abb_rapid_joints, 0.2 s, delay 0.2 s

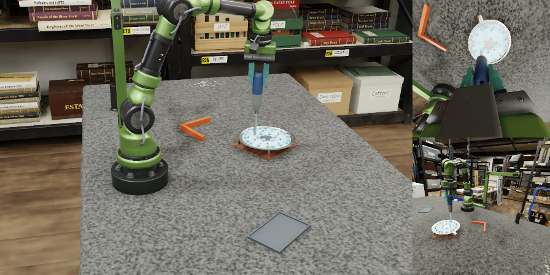R joints -7 17 15 86 -29 91 -75, 403 146 1005, 1 4 -100, 94 -34 -1, 34. Camera -90 -1337 1534, 19 88 -43, 98 -21 1
MoveAbsJ [-6.9,17.2,15.2,86.2,-29.3,90.5,-75.1], vmax, fine, tool0;
g_MoveTo 33.6;

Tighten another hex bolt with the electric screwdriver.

MoveAbsJ [-1.3,21.1,14.5,82.1,-25.6,95.3,-84.6], vmax, fine, tool0;
g_MoveTo 0.0;
